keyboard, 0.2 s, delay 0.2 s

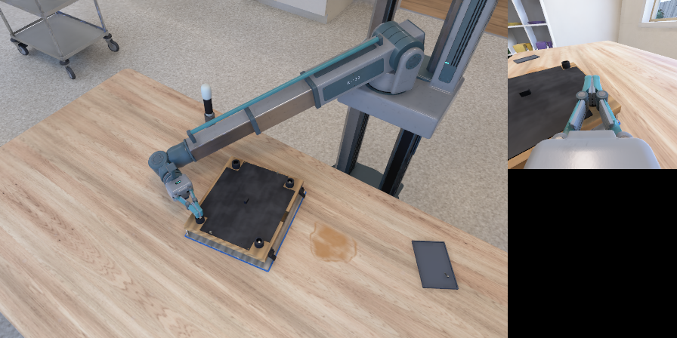R -180 932 640, 58 0 -81, -81 3 -58, 0. Base. Camera 1032, -1 76 65, 100 2 0

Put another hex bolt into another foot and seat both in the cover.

-
